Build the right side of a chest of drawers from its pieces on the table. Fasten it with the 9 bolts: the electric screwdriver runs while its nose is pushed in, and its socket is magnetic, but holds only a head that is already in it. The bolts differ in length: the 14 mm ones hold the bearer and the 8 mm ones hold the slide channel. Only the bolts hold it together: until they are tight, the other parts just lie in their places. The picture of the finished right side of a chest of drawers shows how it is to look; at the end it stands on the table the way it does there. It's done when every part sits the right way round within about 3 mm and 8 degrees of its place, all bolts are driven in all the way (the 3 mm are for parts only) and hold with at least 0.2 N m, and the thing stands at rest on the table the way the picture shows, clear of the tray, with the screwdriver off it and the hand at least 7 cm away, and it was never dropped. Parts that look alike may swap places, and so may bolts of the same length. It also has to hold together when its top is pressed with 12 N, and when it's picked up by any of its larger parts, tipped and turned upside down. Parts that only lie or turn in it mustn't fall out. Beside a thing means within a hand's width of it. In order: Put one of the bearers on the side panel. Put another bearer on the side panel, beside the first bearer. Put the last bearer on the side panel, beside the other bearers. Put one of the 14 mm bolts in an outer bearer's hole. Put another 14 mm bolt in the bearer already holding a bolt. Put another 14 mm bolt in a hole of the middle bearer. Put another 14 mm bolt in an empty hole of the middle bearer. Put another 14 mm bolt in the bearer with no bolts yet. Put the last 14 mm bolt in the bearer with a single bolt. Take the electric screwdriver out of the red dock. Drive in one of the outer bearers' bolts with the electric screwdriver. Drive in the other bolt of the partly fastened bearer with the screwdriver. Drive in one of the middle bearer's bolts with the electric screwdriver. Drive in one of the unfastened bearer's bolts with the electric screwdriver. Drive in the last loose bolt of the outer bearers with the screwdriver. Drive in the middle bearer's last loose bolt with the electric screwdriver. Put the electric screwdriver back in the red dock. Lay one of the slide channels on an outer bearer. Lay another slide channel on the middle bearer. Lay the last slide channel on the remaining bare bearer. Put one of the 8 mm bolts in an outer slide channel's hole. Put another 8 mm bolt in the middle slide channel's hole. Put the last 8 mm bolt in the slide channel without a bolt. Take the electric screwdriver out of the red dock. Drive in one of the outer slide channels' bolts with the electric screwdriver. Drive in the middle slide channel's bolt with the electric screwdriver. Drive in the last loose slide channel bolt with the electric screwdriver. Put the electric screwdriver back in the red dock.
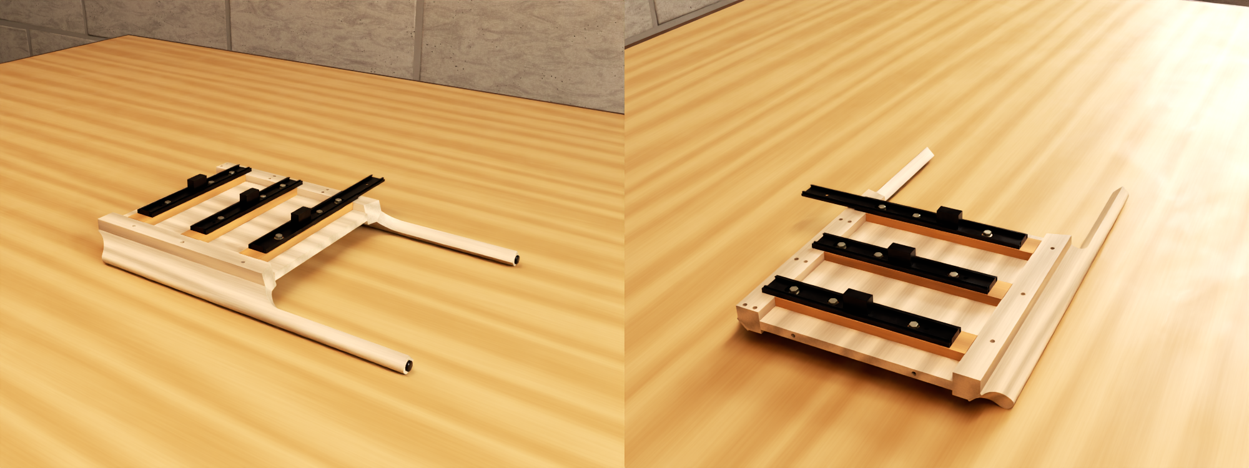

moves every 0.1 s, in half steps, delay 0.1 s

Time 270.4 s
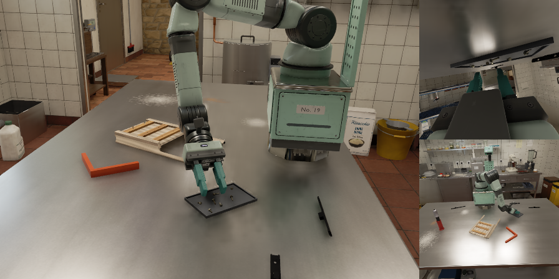C521 R508608446527550418595500531036e488501519

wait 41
R500500500500500500495
R500502500
R500506500
R501508503500500500495
R501508503
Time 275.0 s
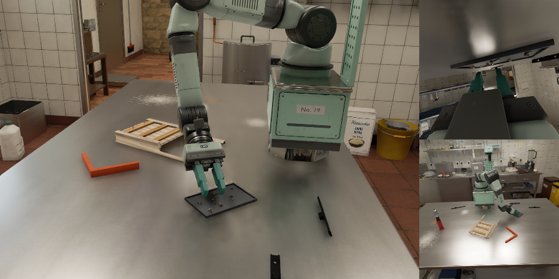C521 R508609446527550418595500532026e488502519

R500508500500500500495
R500510500
R500510500500500500495
R500510500
R500508500500502500496
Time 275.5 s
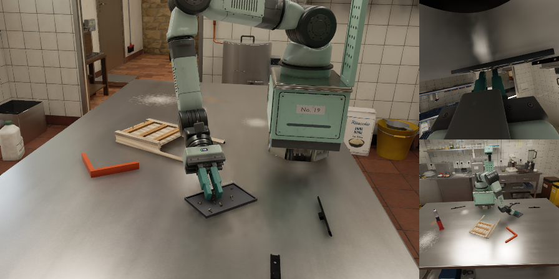C521 R508611446528550418595500532016e488504519

hold
R499504502500500500500
R500506500
R500506500
R500500500
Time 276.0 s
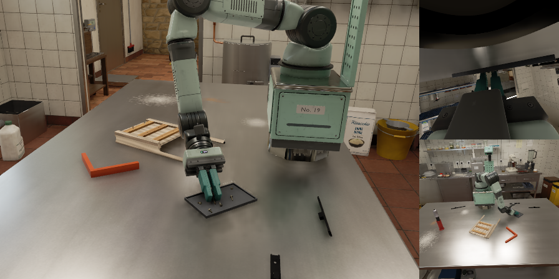C521 R508612446527550418595500531012e487506519

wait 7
R500500500500500500497
hold
hold
hold
R500500500500500500497
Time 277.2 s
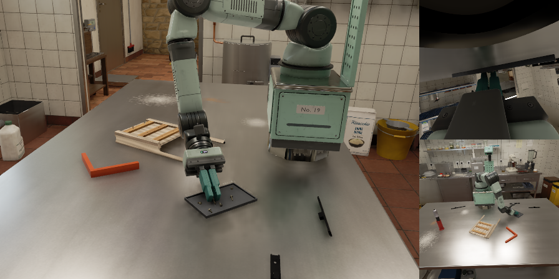C521 R508612446527550418595500531008e487506519

hold
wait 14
R500498500
R500488500
R496476505503500503500
R482460523508500512500
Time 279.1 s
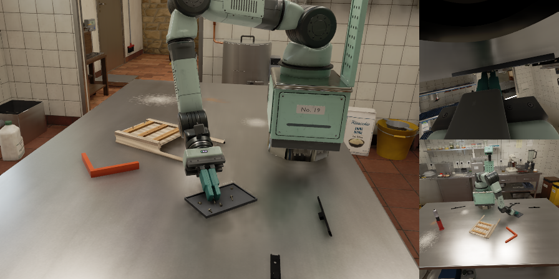C521 R508612446527550418595500531006e487505519

R468450543515498521500
R456446558523496528500
R451450564527494530500
R446454571529492531500
R445462575529492531500
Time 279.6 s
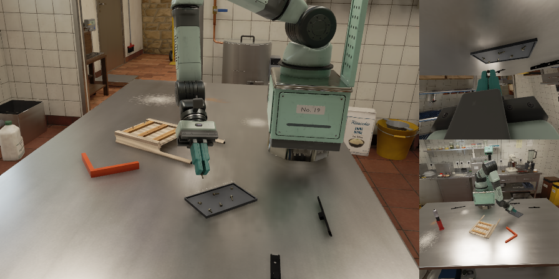C521 R499599457518566427593513534006e494482522

R447468576529490529500
R448472576529490529500
R448476578530490527500
R447482585531488525500
R451488586530486523500
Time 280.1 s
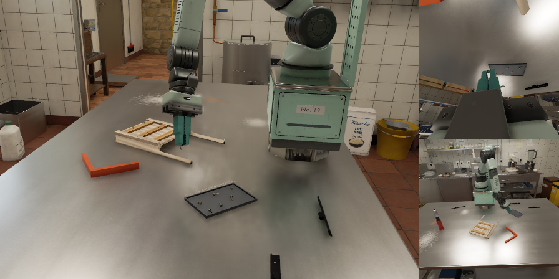C521 R485591478502585448584527547006e506464524

R453492587530486523500
R452496589532486521500
R452500589533486520500
R453504591533486520500
R456508590531486519500
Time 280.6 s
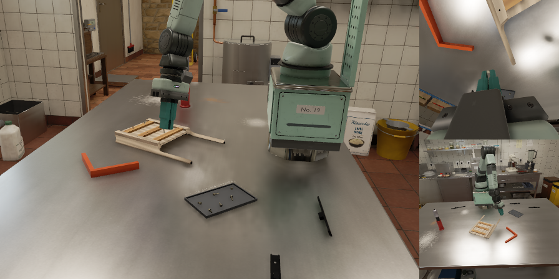C521 R472589501489596473571526565006e511458522

R458514591532486517500
R459520593535486516500
R463526593535486514500
R467530588534486511500
R468534580532488511500
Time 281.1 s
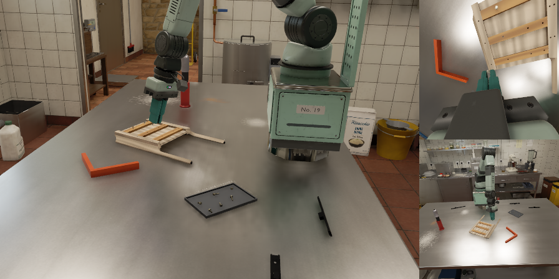C521 R461593525476597499558515580006e508461522

R473536569529490509500
R481530548519494505500
R488520530512496503500
hold
R501502503502500501500
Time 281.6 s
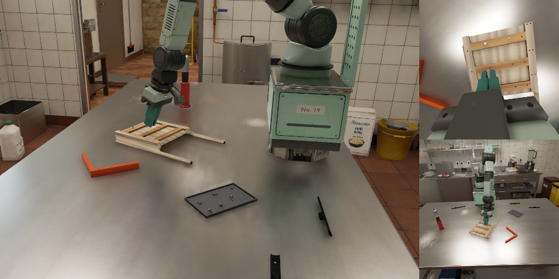C521 R454601541469594518551500586006e501470523

hold
hold
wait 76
R500502500
R498506499
R497510501
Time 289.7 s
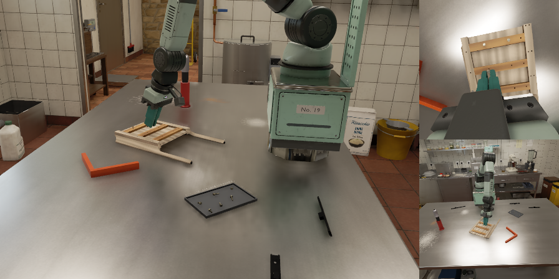C521 R455601541469593518551500586006e501470523

R497512501
R499512502
R500512500
R500510500
R498508499
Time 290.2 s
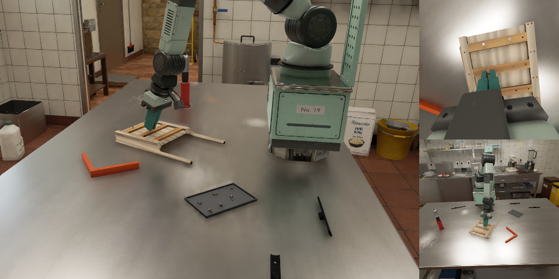C521 R454604541469593518551500586006e499472524

R498506499
R500504500
R501504498
R501506498
R501506498
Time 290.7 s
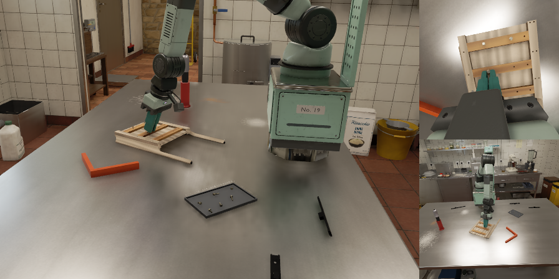C521 R454606541469593518551500586006e498474525

R500500500
hold
hold
hold
hold
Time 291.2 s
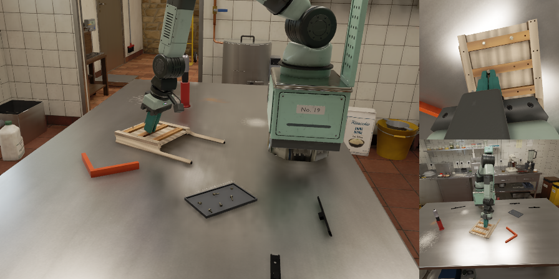C521 R454606541469593518551500586006e498474525

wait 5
R502502501
hold
hold
R499500502
R499502502
hold
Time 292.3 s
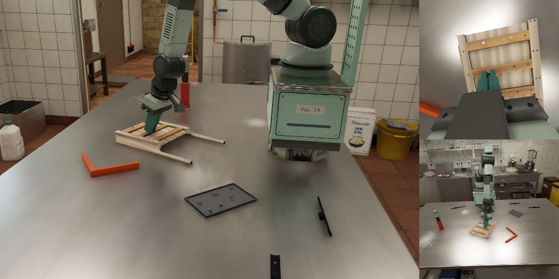C521 R454606541469593518551500586006e498474525

R500504500
R500506500
R500508500
R500506500
R500506500
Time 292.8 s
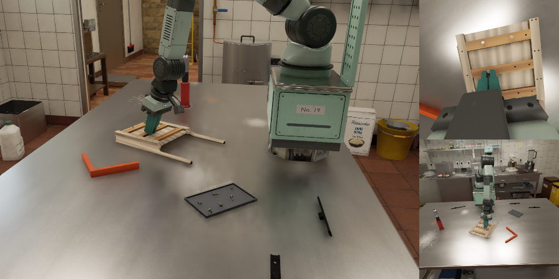C521 R454608541469593518551500586006e497475526

R500506500
R500506500
R500500500
hold
hold
hold
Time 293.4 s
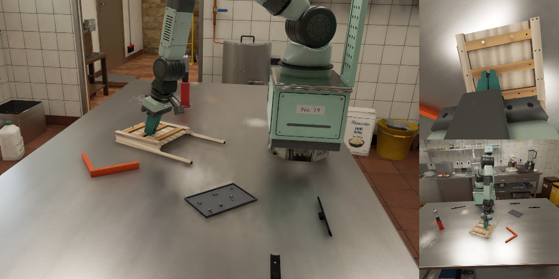C521 R454608541469593518551500586006e497475526

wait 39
R499500502500500500507
hold
hold
hold
hold
R501490498
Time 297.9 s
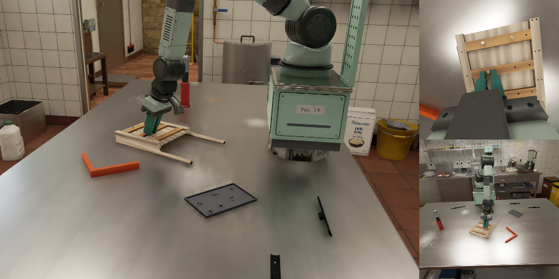C521 R454608541469593518551500586013e497475526

R501478496
R509460478494504493500
R518448455486508486500
R525446426477514482500
R533456412472518478500
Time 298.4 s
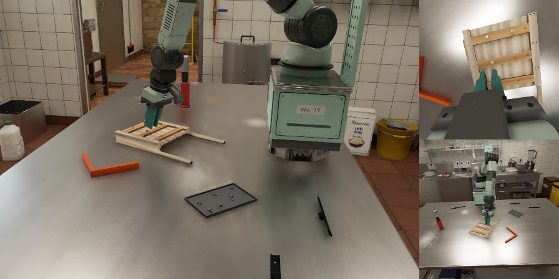C521 R457599535476596513554502584013e503470517

R539466401474520474500
R543476401475520475500
R548482405476520478500
R551484408476522478523
R554488407478522480500
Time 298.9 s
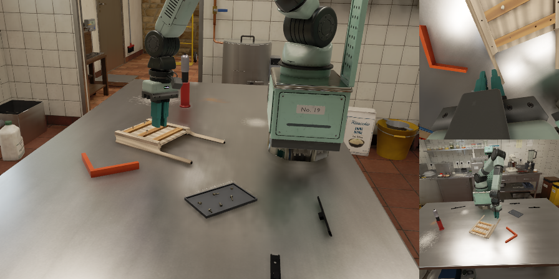C521 R468591510496600493570508571013e514466501

R556494408479522483500
R559500411478522485500
R560502414476522484500e510494495
R560506414475522486500
R562510415475520488500
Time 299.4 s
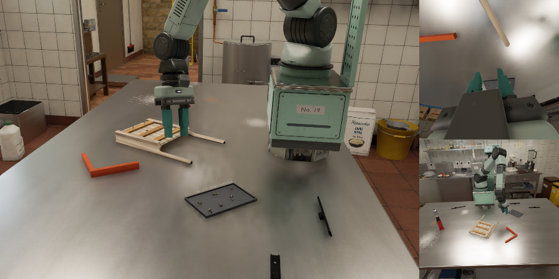C521 R483591486508596473584508554036e518463498

R563516417471520486500
R562522425469522486500
R564526431465522486500e466532504
R567528434461520485500
R565532438460518482500
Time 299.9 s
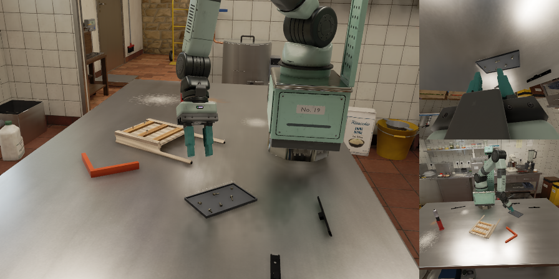C521 R500596466512583445594509534036e514467500

R565538440456516481500
R561542449456514481500
R552544460460512482500
R539538472471508486500
R526526484480504490500
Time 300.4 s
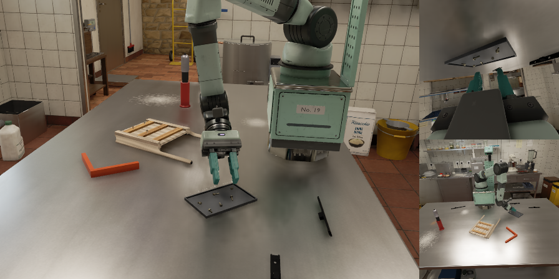C521 R516606452515556418598502519036e501489498

R514512493489502496500
R505504498
hold
hold
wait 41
R500500500500500500476
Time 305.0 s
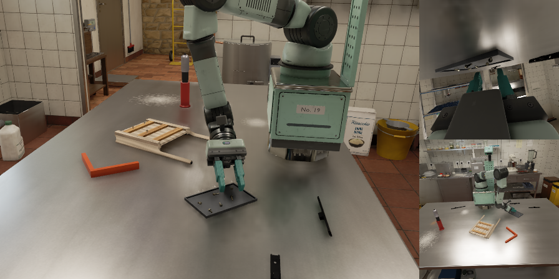C521 R519608451515550415598500517036e497498498

R500502500
R500506500
R498508499
R498508499
R500508500501500498500
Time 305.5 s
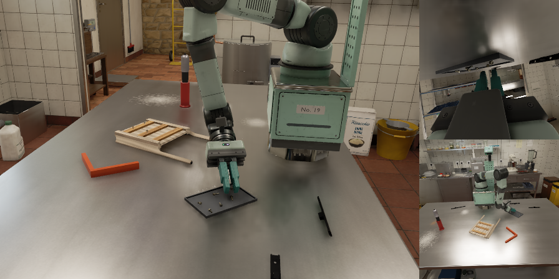C521 R518609451515550415598500517012e497499498

R501510498
R501510498
R501510498
R500508500
R500508500
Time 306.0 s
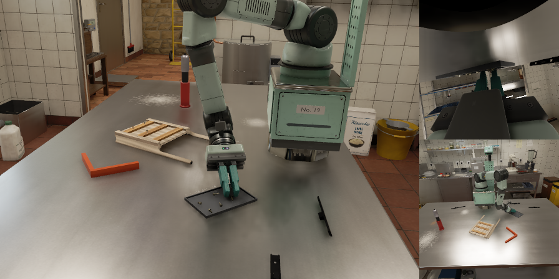C521 R518612450516550415598499517012e497502498

R499506502
R499506502e503504493
R500500500e500498500
R502500501
hold
